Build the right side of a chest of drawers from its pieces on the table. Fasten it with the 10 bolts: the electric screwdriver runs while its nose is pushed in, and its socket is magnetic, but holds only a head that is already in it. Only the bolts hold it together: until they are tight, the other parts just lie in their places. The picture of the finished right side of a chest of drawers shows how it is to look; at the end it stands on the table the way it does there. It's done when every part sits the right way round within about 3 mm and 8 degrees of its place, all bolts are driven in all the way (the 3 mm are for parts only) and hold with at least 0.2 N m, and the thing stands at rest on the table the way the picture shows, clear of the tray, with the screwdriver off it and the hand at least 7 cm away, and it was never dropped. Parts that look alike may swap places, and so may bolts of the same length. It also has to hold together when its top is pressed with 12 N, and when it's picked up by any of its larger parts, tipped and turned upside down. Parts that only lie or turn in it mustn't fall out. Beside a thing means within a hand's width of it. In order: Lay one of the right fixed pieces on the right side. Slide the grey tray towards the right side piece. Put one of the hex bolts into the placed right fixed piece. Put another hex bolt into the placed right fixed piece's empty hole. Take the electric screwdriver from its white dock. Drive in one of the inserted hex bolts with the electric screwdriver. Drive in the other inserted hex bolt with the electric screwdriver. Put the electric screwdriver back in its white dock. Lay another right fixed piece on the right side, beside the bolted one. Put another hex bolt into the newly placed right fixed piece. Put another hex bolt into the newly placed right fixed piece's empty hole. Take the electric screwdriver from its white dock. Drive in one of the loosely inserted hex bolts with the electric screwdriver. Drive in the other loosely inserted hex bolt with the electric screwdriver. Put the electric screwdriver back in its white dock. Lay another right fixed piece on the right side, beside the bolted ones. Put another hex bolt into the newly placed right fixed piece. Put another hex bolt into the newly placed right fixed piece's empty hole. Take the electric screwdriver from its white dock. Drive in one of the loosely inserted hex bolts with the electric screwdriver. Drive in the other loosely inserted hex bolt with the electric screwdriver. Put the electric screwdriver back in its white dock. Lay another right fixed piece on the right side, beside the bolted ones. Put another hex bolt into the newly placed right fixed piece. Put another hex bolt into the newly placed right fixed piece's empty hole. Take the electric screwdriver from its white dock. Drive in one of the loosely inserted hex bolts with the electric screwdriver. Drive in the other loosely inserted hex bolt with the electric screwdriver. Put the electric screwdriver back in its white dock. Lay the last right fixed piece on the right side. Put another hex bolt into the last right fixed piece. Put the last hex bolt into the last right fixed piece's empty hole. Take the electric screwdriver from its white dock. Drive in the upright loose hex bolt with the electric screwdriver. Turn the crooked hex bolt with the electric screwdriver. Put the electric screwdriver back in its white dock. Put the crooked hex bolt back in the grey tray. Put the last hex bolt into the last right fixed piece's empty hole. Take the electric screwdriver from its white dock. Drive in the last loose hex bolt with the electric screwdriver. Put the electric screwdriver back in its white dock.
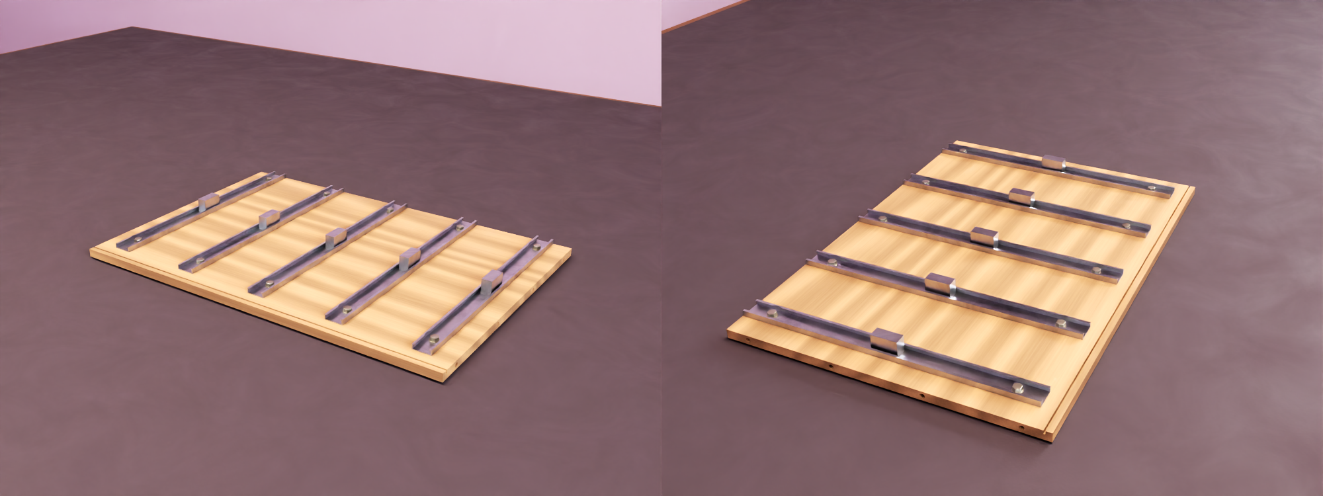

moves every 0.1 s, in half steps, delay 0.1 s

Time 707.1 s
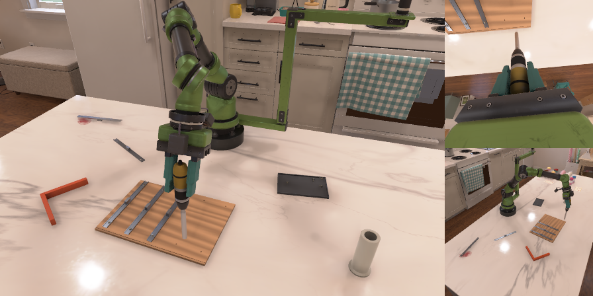C533 R475608377486593467595503469035e472544472

R401520540503542497500
R410524536500538498500e478500518
R437530527500526498500
R464530515500514498500
R485524505500506500500
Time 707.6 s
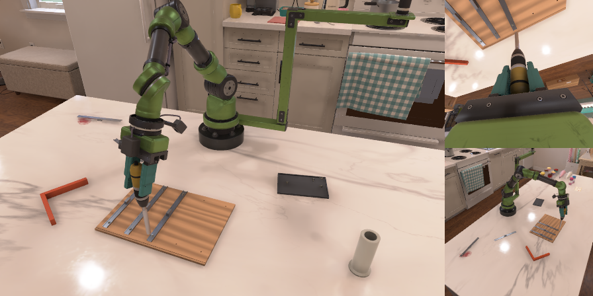C533 R452615386479594473581501441035e467544477

R494514501
hold
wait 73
R502500502
R505502505
R508504510500498500500
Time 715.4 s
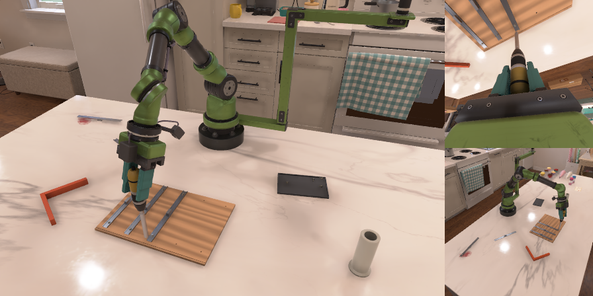C533 R451618387479594474580501440035e466544477

R509506514
R509506514502498500500
R508504510
R507502508
hold
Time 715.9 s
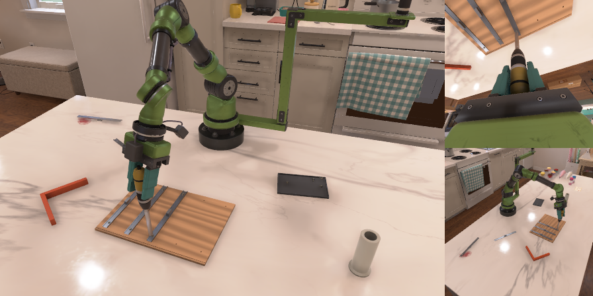C533 R453620390479594474581502441035e467543479

hold
R500500500
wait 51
R500498498
hold
hold
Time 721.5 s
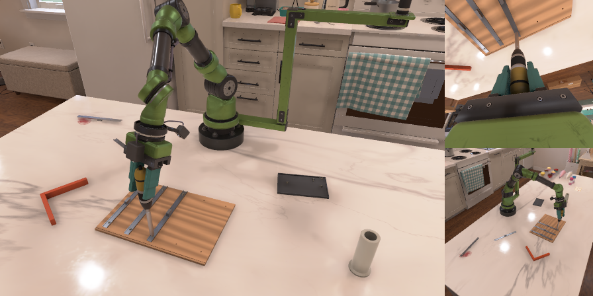C533 R454620390479594474581502441035e467542479

R500498500
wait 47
R500502500
R500504500
R500504500
R502504502
hold
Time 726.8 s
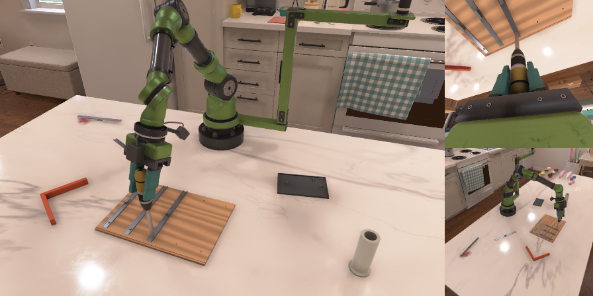C533 R454621390479594474581502441035e467543479

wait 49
R500500500
R500502500
R500506500
R500510500
R500512500
R500512500
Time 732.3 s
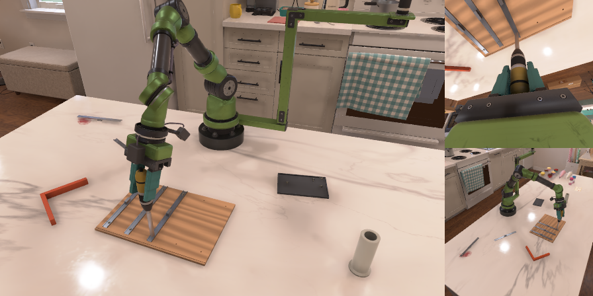C533 R454622390479594474581502441035e467543479

R500512500
R498512500
hold
hold
hold
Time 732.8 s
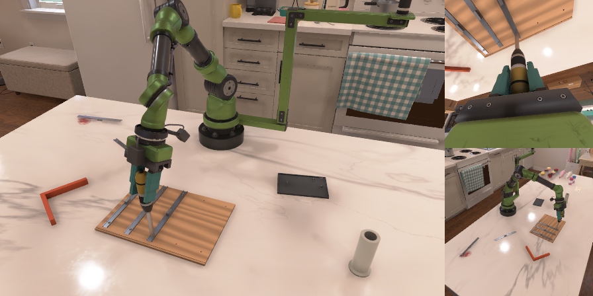C533 R454622390479594474581502441035e467543478

hold
hold
hold
hold
R500510502
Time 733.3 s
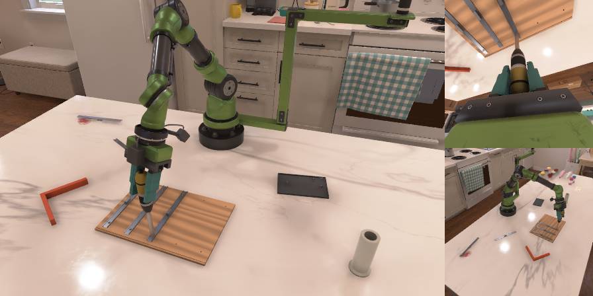C533 R454623390479594474581502441035e467543478

hold
hold
R500510500
hold
hold
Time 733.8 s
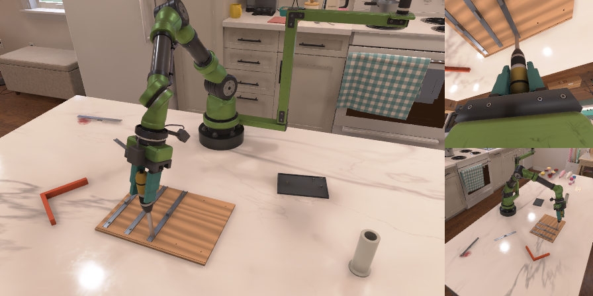C533 R454623390479594474581502441035e467543478

R500510502
hold
hold
hold
R500510500
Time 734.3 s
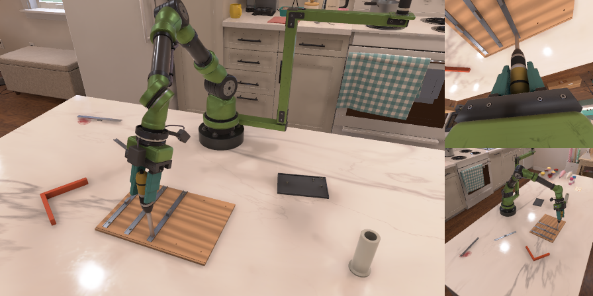C533 R454623390479594474581502441035e467543478

hold
R498510500
hold
hold
hold
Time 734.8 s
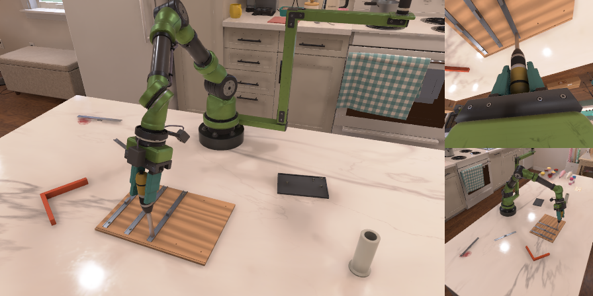C533 R454623390479594474581502442035e466543478

hold
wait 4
R500506500
R500500502
R501496504496500501500
R503498513489500504500
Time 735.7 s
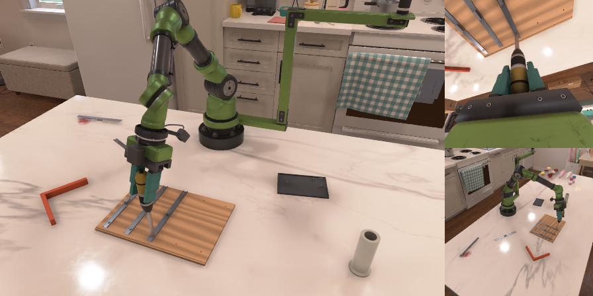C533 R454622390479594474581502441035e467543478

R508498520484500507500
R509500526480502508500
R510502531477502509500
R512502531477500509500
R512504531479500510500
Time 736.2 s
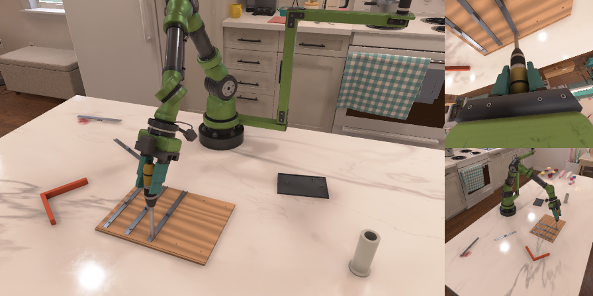C533 R456622396473585455581495441035e473536488

R512504529481502510500
R511504525484502509500
R508502520487502505500
R507502514489500504500
R506500510493500503500
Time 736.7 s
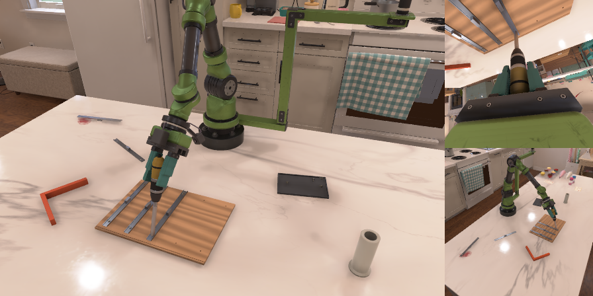C533 R458623403466573441581491442035e485530495

R503494507
R500486502
R500480500504500499500
R504478509509498498500
R508480520511494498500
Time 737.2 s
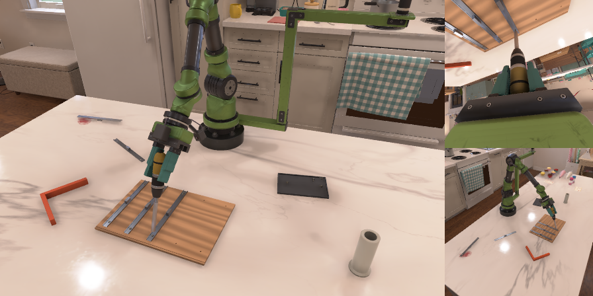C533 R459620404466574442581491442035e488529497

R510484529515492497500
R513492536519490496500
R518494541522488495500
R519494543524488495500
R520494541524488495500
